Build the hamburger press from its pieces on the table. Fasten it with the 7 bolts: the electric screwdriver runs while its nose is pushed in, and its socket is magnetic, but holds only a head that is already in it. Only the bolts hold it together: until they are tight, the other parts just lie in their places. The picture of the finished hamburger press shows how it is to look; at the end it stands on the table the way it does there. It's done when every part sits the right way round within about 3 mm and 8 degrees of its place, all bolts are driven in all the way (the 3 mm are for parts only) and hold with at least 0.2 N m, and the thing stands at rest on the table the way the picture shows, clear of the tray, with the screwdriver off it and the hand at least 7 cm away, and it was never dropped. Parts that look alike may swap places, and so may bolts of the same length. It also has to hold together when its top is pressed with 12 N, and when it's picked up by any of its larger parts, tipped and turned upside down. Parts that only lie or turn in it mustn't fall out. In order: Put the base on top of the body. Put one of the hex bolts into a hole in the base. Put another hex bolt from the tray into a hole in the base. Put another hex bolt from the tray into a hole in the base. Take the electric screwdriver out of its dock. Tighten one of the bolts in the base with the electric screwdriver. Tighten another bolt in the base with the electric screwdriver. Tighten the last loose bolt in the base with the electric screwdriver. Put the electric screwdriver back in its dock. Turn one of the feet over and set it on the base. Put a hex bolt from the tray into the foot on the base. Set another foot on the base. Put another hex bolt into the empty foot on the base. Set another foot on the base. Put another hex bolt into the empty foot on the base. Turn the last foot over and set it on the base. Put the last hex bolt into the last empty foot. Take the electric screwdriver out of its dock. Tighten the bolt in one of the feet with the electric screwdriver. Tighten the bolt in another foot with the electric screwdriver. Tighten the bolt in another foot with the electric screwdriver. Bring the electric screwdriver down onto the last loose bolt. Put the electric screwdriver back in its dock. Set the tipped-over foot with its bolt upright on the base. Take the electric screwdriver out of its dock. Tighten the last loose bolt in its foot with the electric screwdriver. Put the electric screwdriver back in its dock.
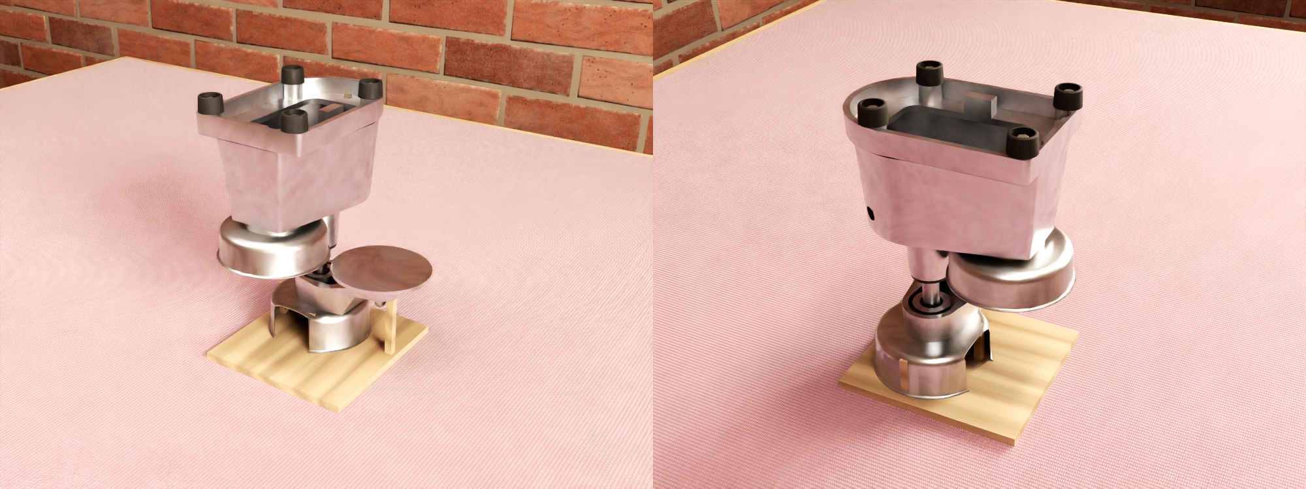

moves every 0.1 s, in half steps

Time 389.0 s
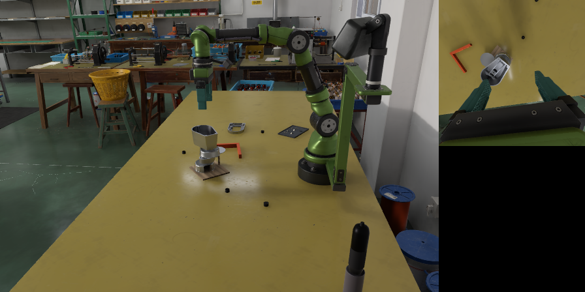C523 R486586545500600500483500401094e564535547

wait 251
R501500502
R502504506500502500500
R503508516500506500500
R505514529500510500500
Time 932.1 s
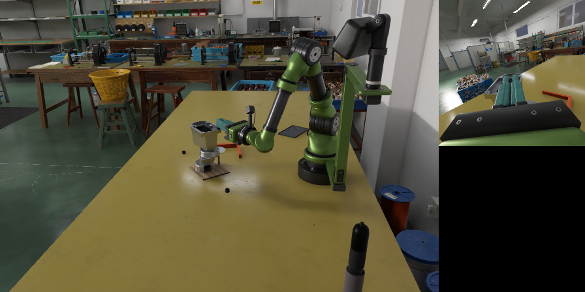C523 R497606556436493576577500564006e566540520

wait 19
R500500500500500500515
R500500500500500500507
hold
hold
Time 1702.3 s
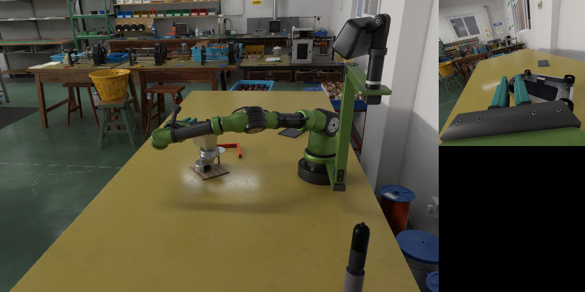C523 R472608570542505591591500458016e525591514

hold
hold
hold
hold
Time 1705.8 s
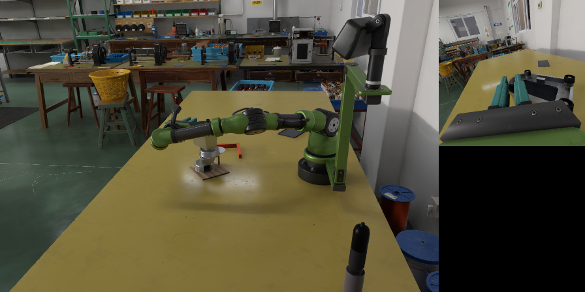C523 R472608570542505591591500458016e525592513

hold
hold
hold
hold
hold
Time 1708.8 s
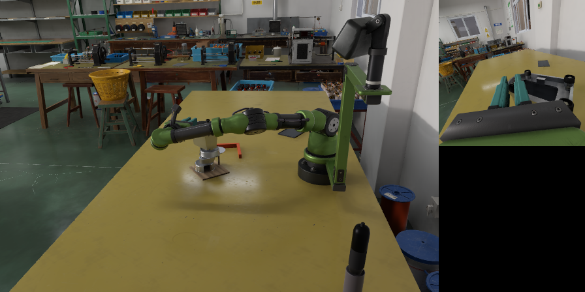C523 R472608570542505591591500458016e525592513

hold
hold
hold
hold
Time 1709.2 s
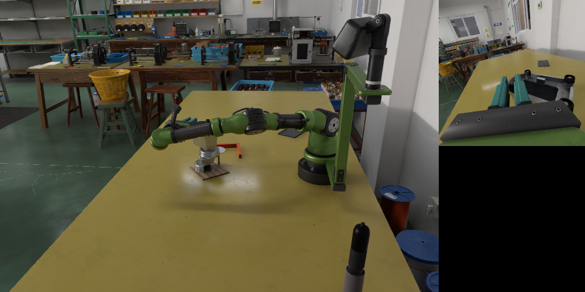C523 R472608570541505591591500458016e525592513

hold
hold
hold
hold
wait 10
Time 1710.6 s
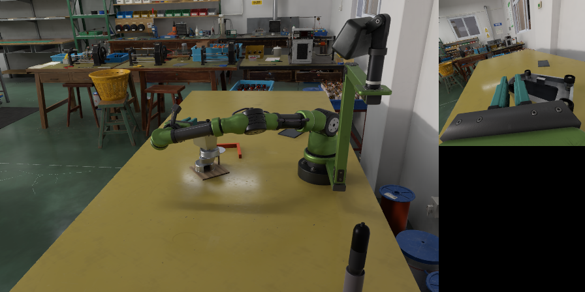C523 R472608570541505591591500458016e525592513

hold
hold
hold
hold
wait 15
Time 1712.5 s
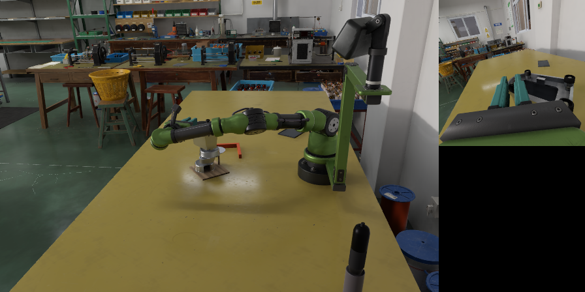C523 R472608570541505591591500458016e525592513

hold
hold
hold
hold
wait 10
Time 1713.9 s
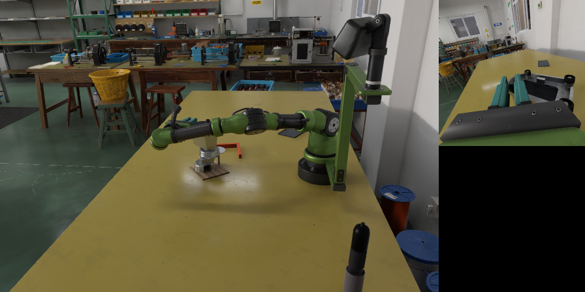C523 R472608570541505591591500458016e525592513

hold
hold
hold
hold
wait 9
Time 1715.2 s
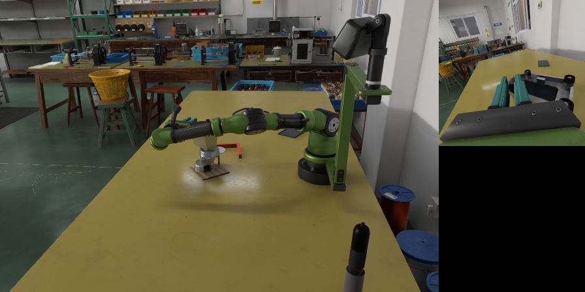C523 R472608570541505591591500458016e525592513

hold
hold
hold
hold
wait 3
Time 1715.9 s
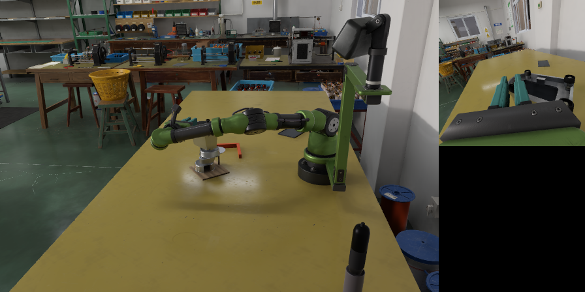C523 R472608570541505591591500458016e525592513

hold
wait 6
R500504500500500500515
R500504500500500500510
hold
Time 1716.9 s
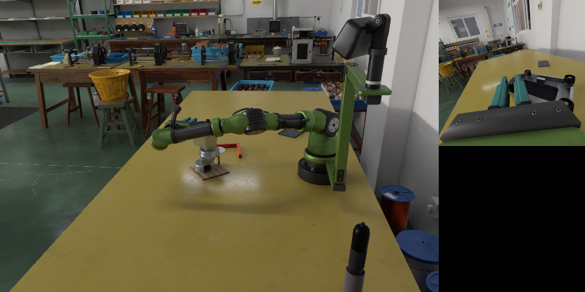C523 R472608570541504591591500459016e525592513

R500504500497500500500
hold
R500498500
hold
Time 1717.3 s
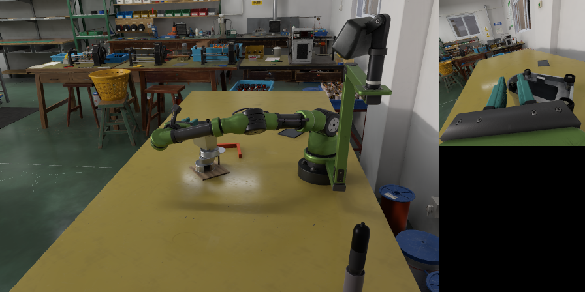C523 R472609570542506591591500458026e525592513

hold
hold
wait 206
R500496500
R500492500
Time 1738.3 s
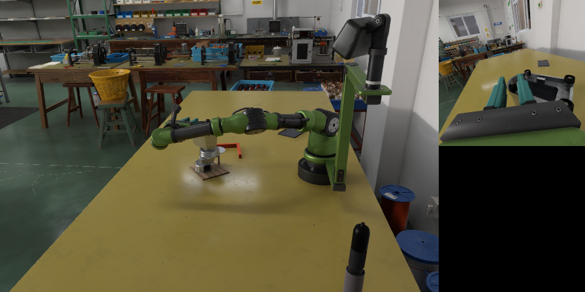C523 R472608570541505591591500458026e525592513

R500488500
R500484500
R502480499
R503478495498500501500
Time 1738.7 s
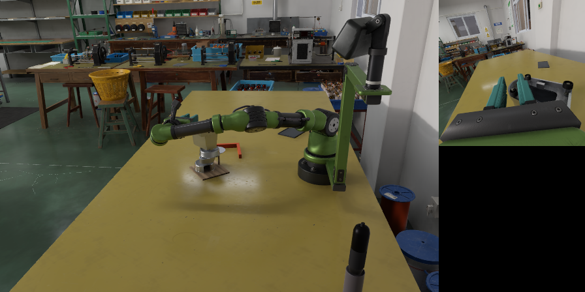C523 R473604569541506591591500459026e526590513

R507478487494498499500
R514480473489496499540
R522486457483496498540
R529494443479494496540
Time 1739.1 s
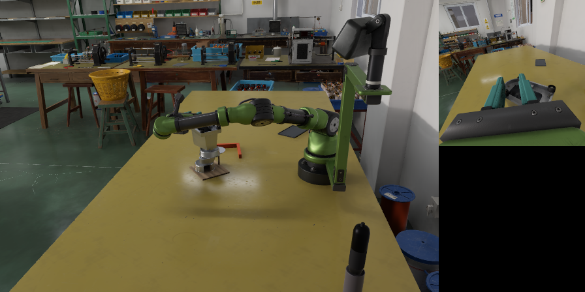C523 R476600562539515591592495462038e530583509

R536502433475492497539
R542504422469492497500
R547506415466492496500
R550508413465492498500e553436493
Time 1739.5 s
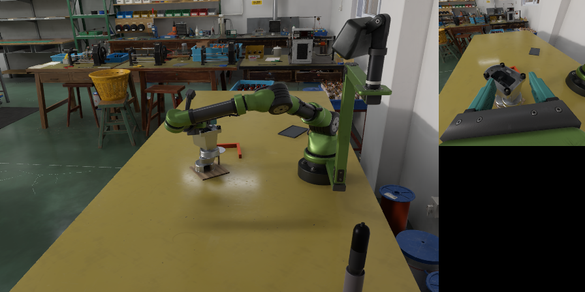C523 R486602544533535588594484471070e542571502

R551510410465492498500e547430513
R549508409466492496500e539436525
R549508409465492495500e531446529
R548508410463492496500e524452532
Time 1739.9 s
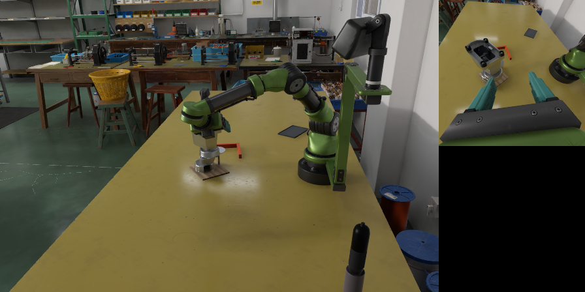C523 R497603524528557577595475483070e551557506

R547508408465492498500e518460535
R548508410466492496500e512466534
R549508411465490495500
R549506411463490496500e516478520
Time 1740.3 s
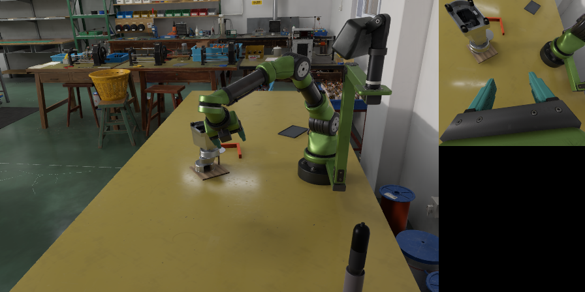C523 R507605506525572564595470496070e555549513

R548504410465492498500
R547504408465492498500
R547506405463490496500
R547506405465490495500
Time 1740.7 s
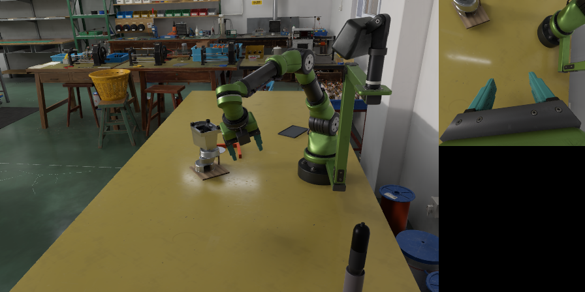C523 R519606483523588542594469513070e559546515

R547504403465492495500e501496504
R549504401465492498500
R549502404465490498500
R551502404463490496500
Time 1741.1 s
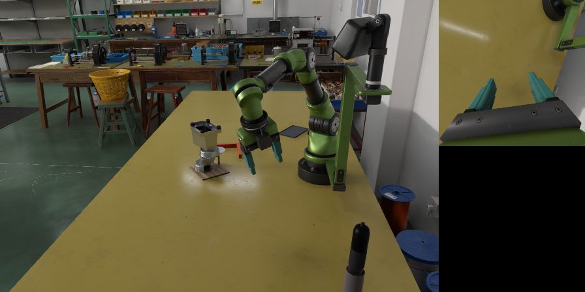C523 R528607464523595522592471526070e561545514

R550500406463492496500
R549498409465490498500e496502501
R549498409465490498500
R549500409463492496500
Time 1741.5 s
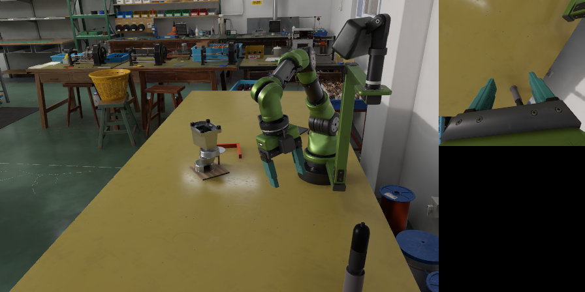C523 R541606441525597495589479541070e561545514

R554502408463490496500
R552502409463490496500
R548500407465490498500e487514487
R544498411466490496500
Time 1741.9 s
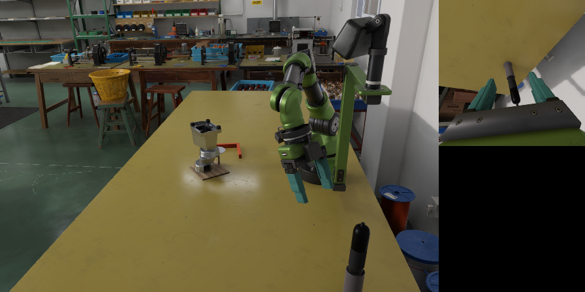C523 R553606420529591472585489552070e560547511

R540498419468492498500
R535500428472494497500
R527500442477494498500
R520500455482496499500
